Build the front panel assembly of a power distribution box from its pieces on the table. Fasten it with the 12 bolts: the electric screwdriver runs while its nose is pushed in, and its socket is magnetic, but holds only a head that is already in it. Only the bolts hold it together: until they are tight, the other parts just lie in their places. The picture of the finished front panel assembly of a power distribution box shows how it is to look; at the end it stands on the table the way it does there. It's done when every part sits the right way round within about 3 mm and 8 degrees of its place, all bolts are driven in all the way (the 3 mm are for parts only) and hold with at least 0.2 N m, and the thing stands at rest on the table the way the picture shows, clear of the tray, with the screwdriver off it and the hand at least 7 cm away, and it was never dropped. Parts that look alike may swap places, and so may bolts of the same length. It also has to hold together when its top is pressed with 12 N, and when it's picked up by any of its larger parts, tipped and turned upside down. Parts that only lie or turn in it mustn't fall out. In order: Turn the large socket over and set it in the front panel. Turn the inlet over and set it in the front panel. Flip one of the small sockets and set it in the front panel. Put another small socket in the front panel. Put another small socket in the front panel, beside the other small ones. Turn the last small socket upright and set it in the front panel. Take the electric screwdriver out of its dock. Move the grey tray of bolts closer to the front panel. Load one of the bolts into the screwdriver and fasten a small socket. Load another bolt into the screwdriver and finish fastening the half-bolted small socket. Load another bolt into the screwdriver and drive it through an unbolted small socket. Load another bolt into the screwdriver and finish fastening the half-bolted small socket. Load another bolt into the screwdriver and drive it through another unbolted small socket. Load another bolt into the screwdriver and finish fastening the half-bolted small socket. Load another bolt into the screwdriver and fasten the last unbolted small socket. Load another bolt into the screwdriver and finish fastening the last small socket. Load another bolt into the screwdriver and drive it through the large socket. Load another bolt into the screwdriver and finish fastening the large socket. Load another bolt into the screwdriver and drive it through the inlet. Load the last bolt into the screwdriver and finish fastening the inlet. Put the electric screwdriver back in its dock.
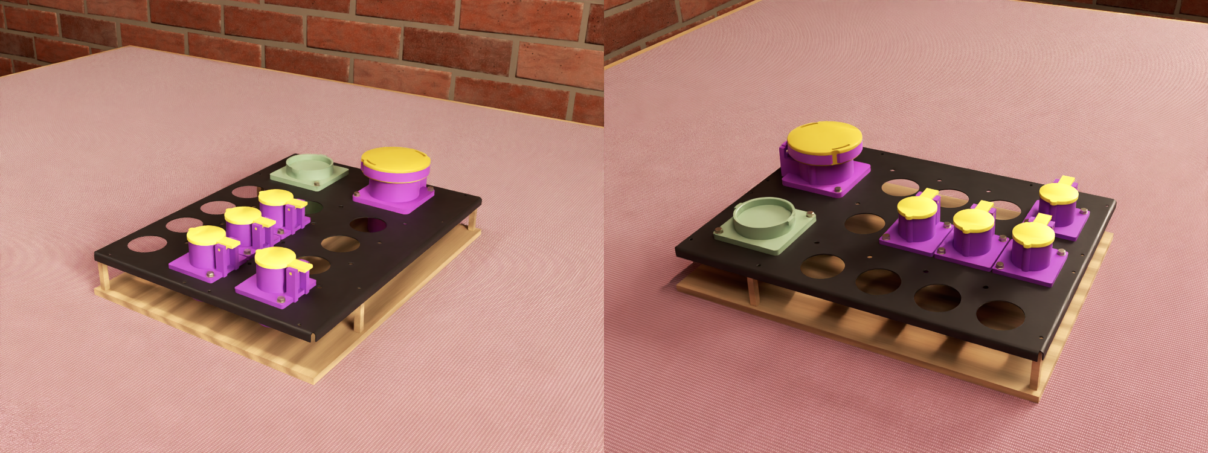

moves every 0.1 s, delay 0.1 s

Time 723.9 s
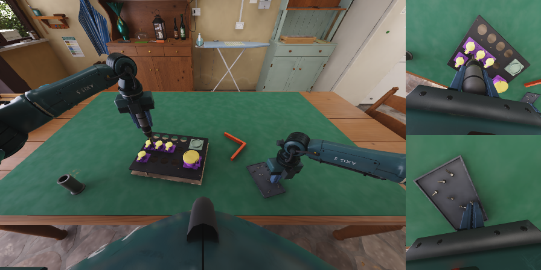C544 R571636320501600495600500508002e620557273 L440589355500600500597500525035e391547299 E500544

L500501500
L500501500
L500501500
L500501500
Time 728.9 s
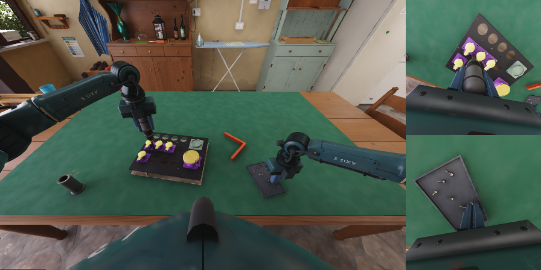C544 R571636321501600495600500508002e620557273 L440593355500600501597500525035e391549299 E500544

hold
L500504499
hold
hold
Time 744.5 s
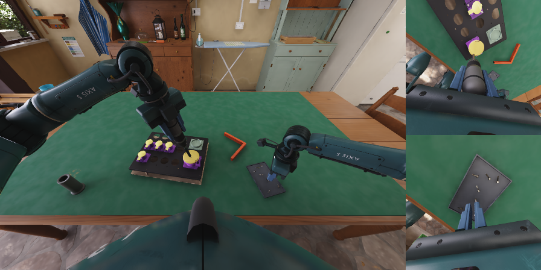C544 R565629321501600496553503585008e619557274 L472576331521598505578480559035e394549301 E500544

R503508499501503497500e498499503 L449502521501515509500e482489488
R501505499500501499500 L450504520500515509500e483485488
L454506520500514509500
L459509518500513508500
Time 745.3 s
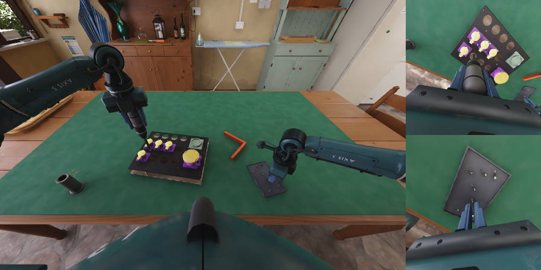C544 R567631321504600497556500583008e619557275 L437582346501600500596499528035e385545294 E500544

R500500500 L497509502
L499505500
hold
hold
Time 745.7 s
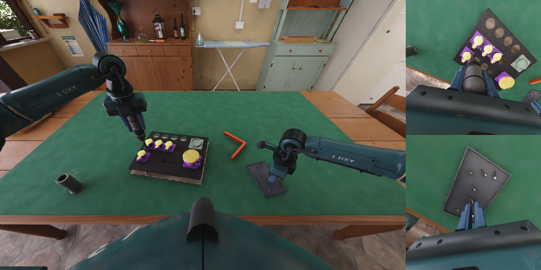C544 R567631321504600496556500583008e619557275 L436586347500600500597500526035e385546294 E500544

L500499500
hold
hold
hold
hold
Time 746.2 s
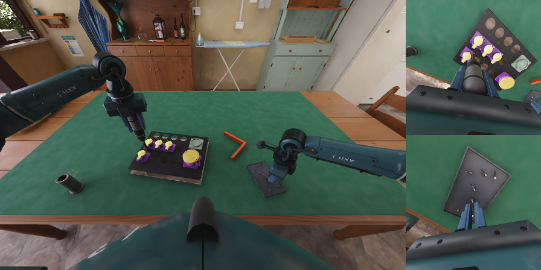C544 R567631321504600496556500583008e619557275 L436586347500600500597500526035e385546294 E500544

hold
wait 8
R500501500
R500503500
R500505499
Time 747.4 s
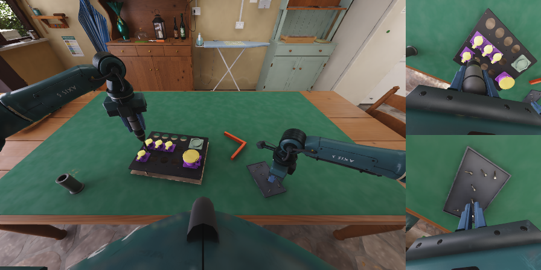C544 R567631321504600497556500583008e619557275 L436586347500600500597500526035e385546294 E500544

R500504499
R500504500
R500503500
R500503500
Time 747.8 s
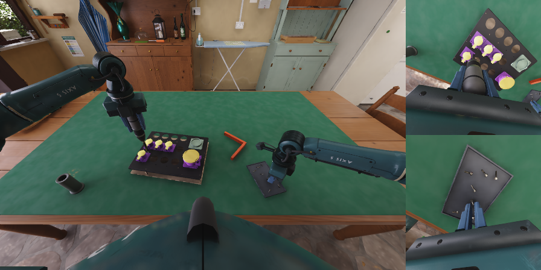C544 R567633321504600496556501583008e618557275 L436586347500600500597500526035e385546294 E500544

R500503500
hold
R500501500
R500501500
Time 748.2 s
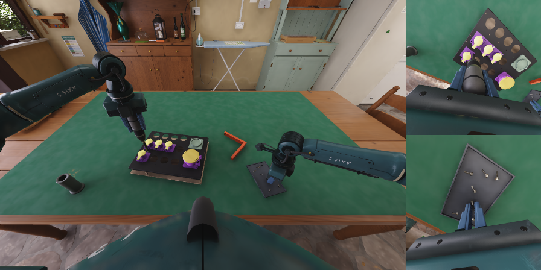C544 R567634321504600496556501583008e618558275 L436586347500600500597500526035e385546294 E500544

R500502500
hold
R500501500
R501502500
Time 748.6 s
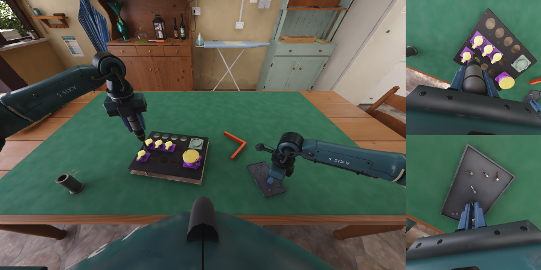C544 R567634321504600497556500583008e618558275 L436586347500600500597500526035e385546294 E500544

R500500500
hold
hold
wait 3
R500500500500500500492
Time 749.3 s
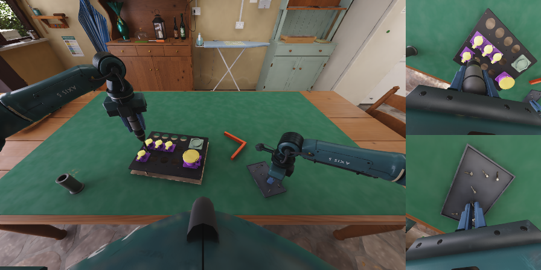C544 R567634321504600496556500583008e618558275 L436586347500600500597500526035e385546294 E500544

hold
hold
hold
hold
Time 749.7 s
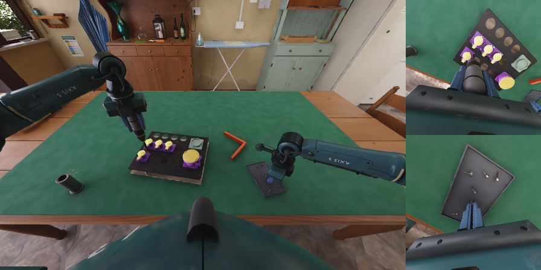C544 R567634321504600496556500583002e618558275 L436586347500600500597500526035e385546294 E500544

hold
hold
hold
hold
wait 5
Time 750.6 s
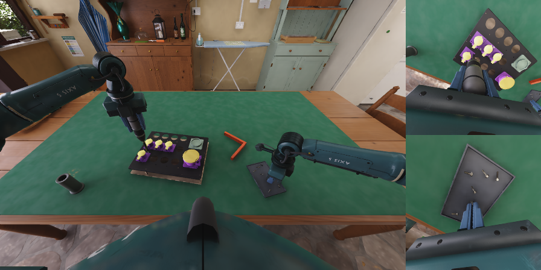C544 R567634321504600496556500583002e618558275 L436586347500600500597500526035e385546294 E500544

hold
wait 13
L500500500
L500502500
L500503500
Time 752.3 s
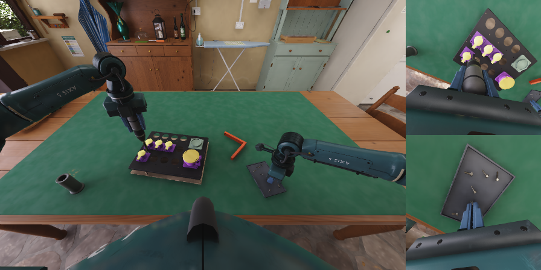C544 R567634321504600496556500583002e618558275 L436586347500600500597500526035e385546294 E500544

L500503500
L500502500
L500501500
L500500500
